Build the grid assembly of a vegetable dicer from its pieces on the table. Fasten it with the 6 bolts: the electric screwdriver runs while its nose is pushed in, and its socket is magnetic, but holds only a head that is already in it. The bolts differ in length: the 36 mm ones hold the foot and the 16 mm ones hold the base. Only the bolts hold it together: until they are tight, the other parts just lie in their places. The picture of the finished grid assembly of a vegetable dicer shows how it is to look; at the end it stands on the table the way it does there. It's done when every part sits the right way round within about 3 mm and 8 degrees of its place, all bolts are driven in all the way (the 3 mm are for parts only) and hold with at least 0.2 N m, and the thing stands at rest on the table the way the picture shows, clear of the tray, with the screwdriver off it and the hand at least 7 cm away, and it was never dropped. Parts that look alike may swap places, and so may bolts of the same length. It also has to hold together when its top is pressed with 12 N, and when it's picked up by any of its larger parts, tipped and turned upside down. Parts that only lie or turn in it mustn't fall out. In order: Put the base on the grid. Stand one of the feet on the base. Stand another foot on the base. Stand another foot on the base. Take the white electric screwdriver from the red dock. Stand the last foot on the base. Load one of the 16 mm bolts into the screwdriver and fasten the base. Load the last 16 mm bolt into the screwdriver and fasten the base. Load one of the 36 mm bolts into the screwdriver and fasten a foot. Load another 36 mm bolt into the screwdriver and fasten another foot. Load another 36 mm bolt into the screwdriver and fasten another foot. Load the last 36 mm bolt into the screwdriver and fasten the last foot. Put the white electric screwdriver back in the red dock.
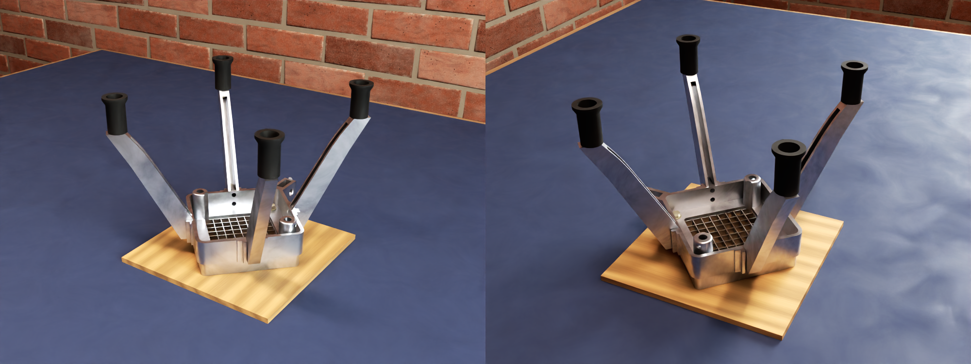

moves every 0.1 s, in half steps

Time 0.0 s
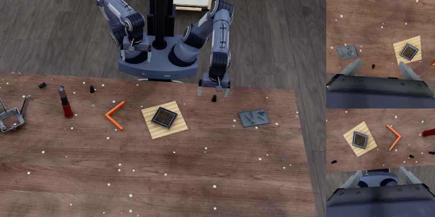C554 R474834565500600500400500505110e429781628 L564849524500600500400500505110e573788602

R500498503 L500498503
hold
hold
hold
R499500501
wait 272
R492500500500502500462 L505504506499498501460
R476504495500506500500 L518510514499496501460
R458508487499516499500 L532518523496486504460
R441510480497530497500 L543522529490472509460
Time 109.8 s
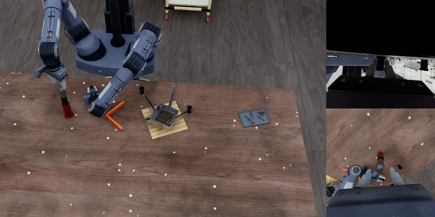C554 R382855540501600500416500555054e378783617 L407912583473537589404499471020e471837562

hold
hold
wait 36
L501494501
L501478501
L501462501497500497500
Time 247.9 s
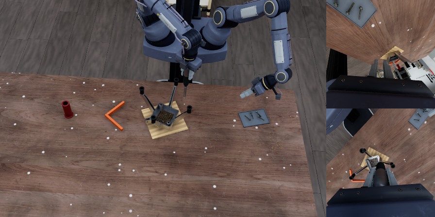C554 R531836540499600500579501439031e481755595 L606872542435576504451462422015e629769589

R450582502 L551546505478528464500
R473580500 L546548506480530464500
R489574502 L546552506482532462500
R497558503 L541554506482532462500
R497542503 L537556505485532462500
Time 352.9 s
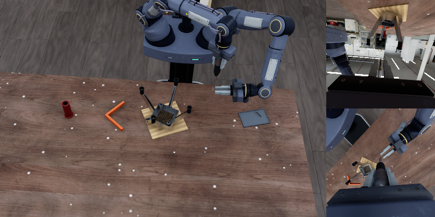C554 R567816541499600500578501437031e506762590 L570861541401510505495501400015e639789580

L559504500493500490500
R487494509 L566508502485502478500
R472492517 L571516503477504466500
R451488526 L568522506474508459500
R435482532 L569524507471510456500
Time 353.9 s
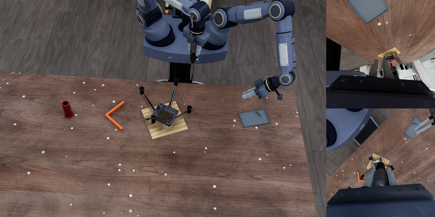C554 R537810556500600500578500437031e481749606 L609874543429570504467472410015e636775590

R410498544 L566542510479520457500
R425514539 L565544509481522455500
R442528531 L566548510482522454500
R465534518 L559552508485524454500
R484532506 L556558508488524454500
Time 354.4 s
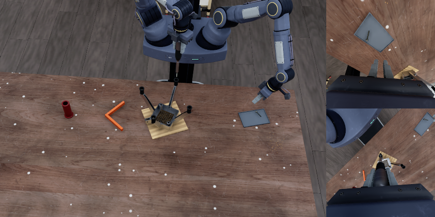C554 R522817563499600500578500437031e468747618 L626887545463593502439478424015e633772590

R496524501 L548560505489524456500
R499516501 L542562508491526457500
R498508504 L534564507493524460500
R498504504 L525566504496520466500
L514558501498512477500
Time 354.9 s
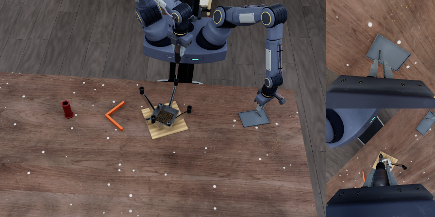C554 R522820563499600500578501437031e469747618 L635903546494600500421496439015e626776580

L506548503
L501534504499502496500
L500520503
L499510501
L499508501
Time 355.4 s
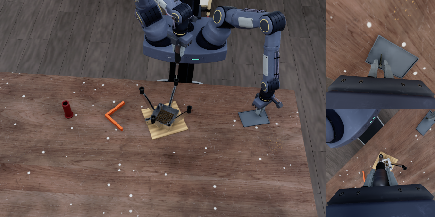C554 R522821563499600500578501437031e469747618 L636912546500600500419500441015e625781575

R499498501
hold
hold
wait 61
R500500503 L499500501
R500506503
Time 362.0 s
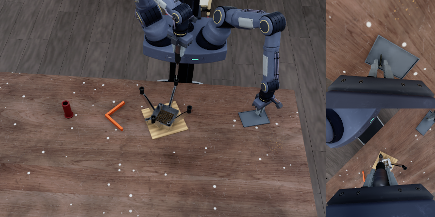C554 R523821563499600500578501437031e469747617 L636913546499600500419499441015e625782575

R500508503 L499502501
R499510501
R499508501 L499502501
R499508501 L500502503
R498506504 L498502504
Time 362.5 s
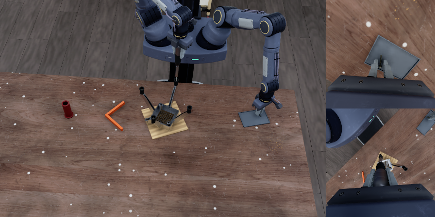C554 R523824563499600500578501437031e469747617 L636913546499600500419499441015e625783574

R498504504 L498502504
R499502501 L499502501
R499502501 L499502501
R499502501 L499502501
R499504501 L499502501
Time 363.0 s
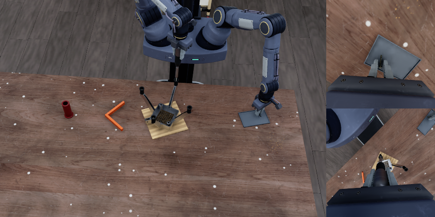C554 R523825563499600500578501437031e469747616 L636914546499600500419499441015e626783574

R499504501 L499502501
R498506504 L499502501
R498508504
R500508503 L500500503
R500508503 L500502503
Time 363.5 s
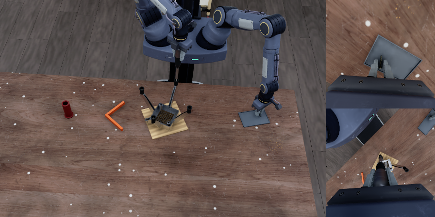C554 R523828563499600500578501437031e469747615 L636915546499600500419499441015e626784574

R498508504 L499502501
R498508504 L499502501
R499508501
R499510501 L500500503
R499510501
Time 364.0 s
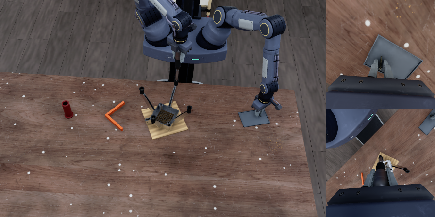C554 R523831563499600500578501437031e470748614 L636916546499600500419499441014e626785573

R498506504
R498504504
R497502503 L499500501
R499502501
hold
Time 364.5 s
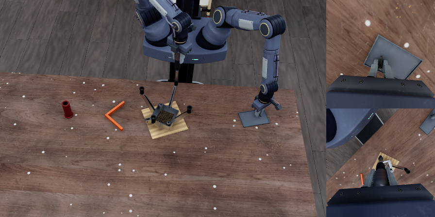C554 R523833563499600500578501437031e470748614 L636916546500600500419499441015e626785573

R499498501 L499498501
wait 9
L499498501500500500485
R500500503
R500506503
R499510501
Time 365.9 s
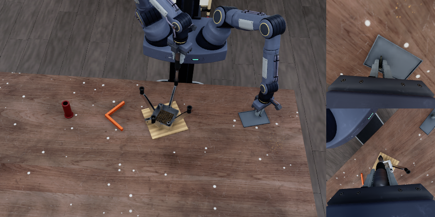C554 R523833563499600500578501437031e470748614 L636916546499600500419499441010e626785573

R499512501
hold
R497508503
hold
hold
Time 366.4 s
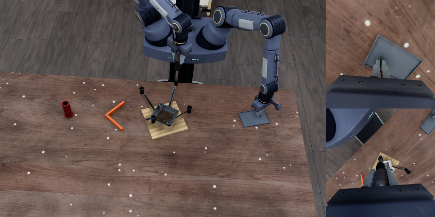C554 R523834563499600500578501437031e470748613 L636916546499600500419499441004e626785573

hold
R499508501
hold
hold
R498508504
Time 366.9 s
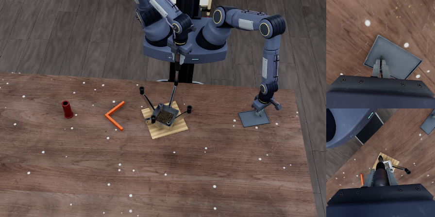C554 R523834563499600500578501437031e470748613 L636916546499600500419499441004e626785573

hold
hold
R499508501
hold
hold
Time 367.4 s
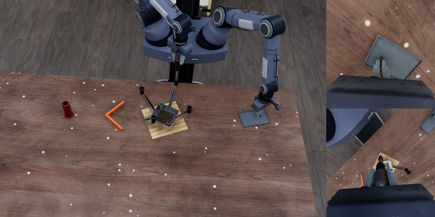C554 R523834563499600500578501437031e470748613 L636916546499600500419499441004e626785573

R497508503
hold
hold
R500508503
hold
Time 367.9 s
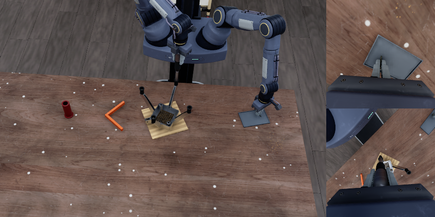C554 R523835563499600500578501437031e470748613 L636916546499600500419499441004e626785573

hold
R497508503
hold
R497508503
R499508501
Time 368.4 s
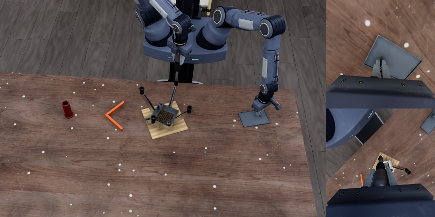C554 R523835563499600500578501437031e470748613 L636916546499600500419499441004e626785573

hold
hold
hold
hold
hold
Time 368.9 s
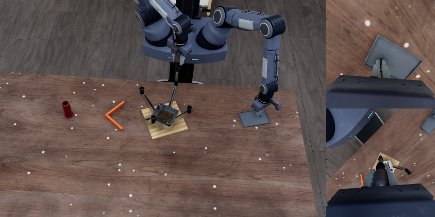C554 R523835563499600500578501437031e470748613 L636916546499600500419499441004e626785573

hold
R499506501
hold
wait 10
R499504501 L500496503
R497492503 L500484503
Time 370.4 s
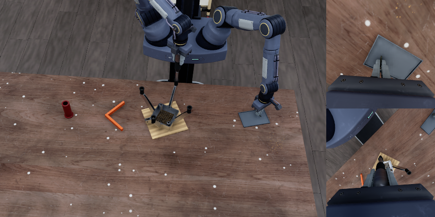C554 R523835563499600500578501437031e470748613 L636916546499600500419499441004e626785573

R497478503 L499466501
R498466504 L492442500501496507500
R500448503 L484428501505492514500
R507436499 L473422500511488527500
R516426494 L459422497517484539500
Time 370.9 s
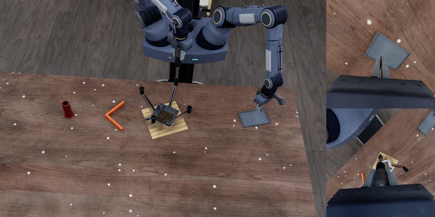C554 R523827563499600500578501437031e469747616 L634903546492600502422496438004e627775581

R535422485 L445428493519482545500
R551422478 L437434493519480545500
R566430472 L430438491522480545500
R575438469 L425440489523482544500
R584450464 L423444489526484544500
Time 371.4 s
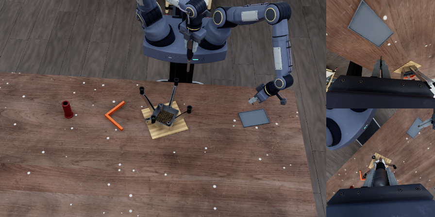C554 R536808557499600500578501437031e479749607 L619885544454588515439481423004e631775584

R587462462 L420448489526484544500
R590478459 L415452490528484542500
R591490460 L413452493529486544500
R582510466 L415454493529488541500
R568526473 L417456495531490540500
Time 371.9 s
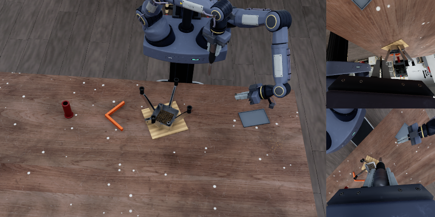C554 R562802546499600501578501437031e502758594 L595871540420555526459483410004e633783579

R542534484 L417458498532490541500
R517536492 L419460498532492541500
R503530497 L421460502531494537500
R499520501 L426462505528496534500
R497510503 L440470509519496524500
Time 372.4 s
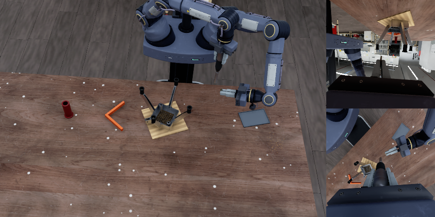C554 R568811543499600500578501437031e507762591 L575861540406517531468498405004e632791573

R498504504 L453478508509498513500
L467486508504500504500
L477490507
R497498503 L487494506
L491496505
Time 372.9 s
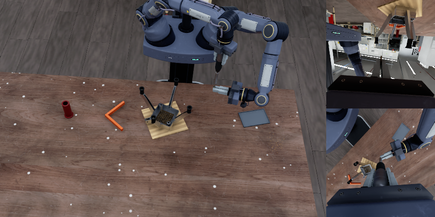C554 R568812543499600500578501437031e507762591 L567857541405509531469501405004e631791573

hold
hold
hold
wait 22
R497498503
R494506497
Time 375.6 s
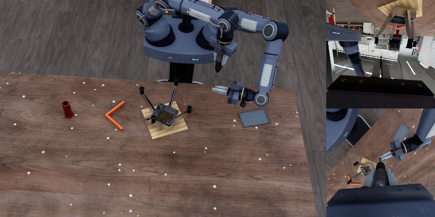C554 R568812543499600500578501437031e507762591 L567857542405509531469501405004e631791573

R492516491
R493516493
R496510498500502500500 L497496503
R497506503499508501500
R498504504499516501500
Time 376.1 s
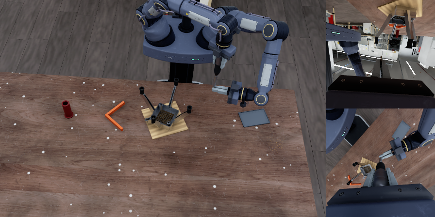C554 R567816541499600500575501434031e506762590 L567857542405510531469501405004e631791573

R497504503500536500500
R497502503500558500500 L499496501
R497500503499576501500
R498498504499586501500
R497498503500590500500
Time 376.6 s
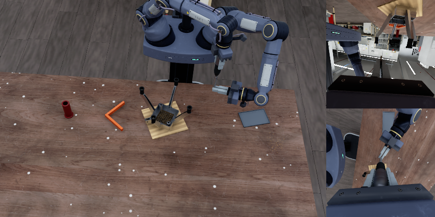C554 R567816542499600500532501405031e508761592 L567857542405509531469501405004e631791573

R497498503500594500500
R497498503499592501500
R498498504499588501500
R497498503500578500500
R497498503500562500500
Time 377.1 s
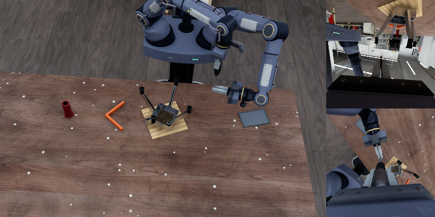C554 R568816542500600501448500415031e510760595 L567857542405510531469501405004e631791573

R497498503500536500500
R498498504500512500500
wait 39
L497498503500500500515
L497498503500500500511
hold
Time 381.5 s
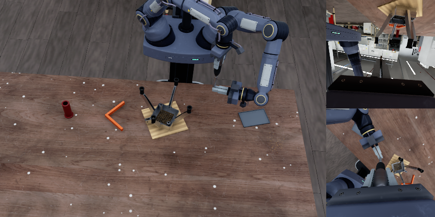C554 R568816542499600500440500420031e511759596 L567857542405510531469501405004e631791573

R497498503500500500500
hold
hold
hold
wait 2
L508500500
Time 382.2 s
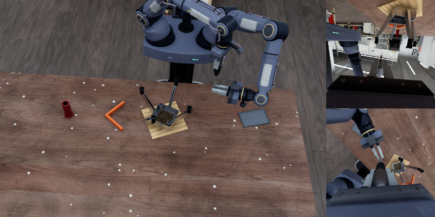C554 R568817542499600501440500420031e511759595 L566857542405509531469501405015e631791573

L521500497
L537498490
L549498488
R489494497 L558498493
R475492485 L568498500
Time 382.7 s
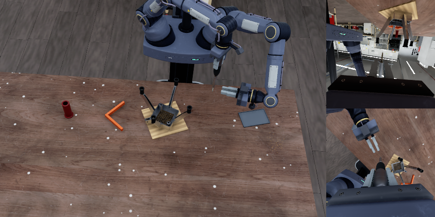C554 R566816541499600500440500420031e511759595 L579857539405510531469501405015e633793573

R453486470 L565498506
R437480457 L551498508
R419476447 L534498507
R412478442 L521498505
R415490442 L513498505
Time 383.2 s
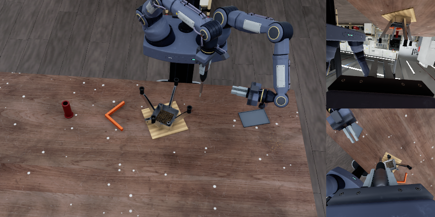C554 R548812528500600501440500420031e503760591 L590857540405510531469501405015e637795576

R420504445 L510500505
R444520462 L506498503
R470530482
R489530497
R497522503
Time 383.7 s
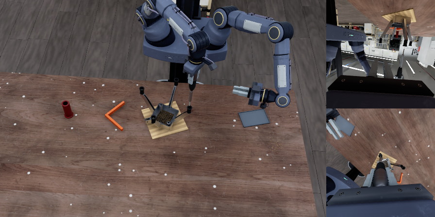C554 R538819521499600501440500420031e498762587 L592857540405509531469501405015e638795576

R498514504
R497508503
hold
hold
R500498503
hold
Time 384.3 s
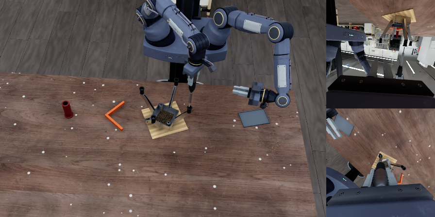C554 R538821521499600501440500420031e498762587 L591857540405509531469501405015e638795576

hold
R497496503
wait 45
R500500503
R500504503
R500508503
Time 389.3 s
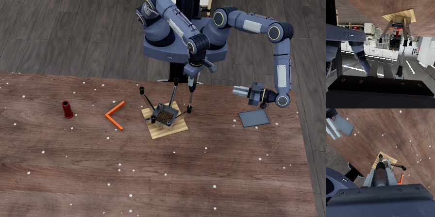C554 R539822520499600501440500420031e498762587 L591857540405509531469501405015e638795576

R499508501
R497508503
R497508503
R497504503
R497504503
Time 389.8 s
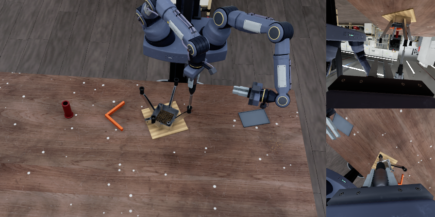C554 R539824520499600501440500420031e498763587 L591857540405509531469501405015e638795576

R498502504
R497502503
R497500503
R497502503
R498504504
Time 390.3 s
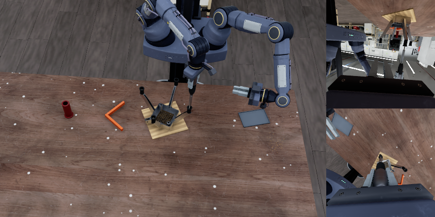C554 R539826520499600501440500420031e498763587 L591857540405509531469501405015e638795576

R498506504
R498508504
R499508501
R499508501
R498508504
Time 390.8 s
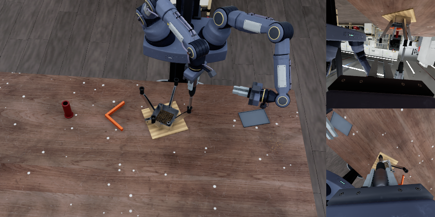C554 R539829520499600501440500420031e498763586 L591857540405509531469501405015e638795576

R498508504
R497506503
R497508503
R497508503
R499506501
